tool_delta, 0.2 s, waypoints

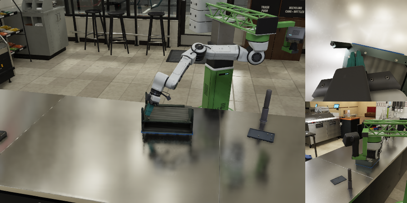R -34 852 1523, -36 91 -21, -30 10 95, 6. Base. Camera 965, 0 45 89, 100 1 0

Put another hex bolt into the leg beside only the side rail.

R500501502500500500494 B500500500
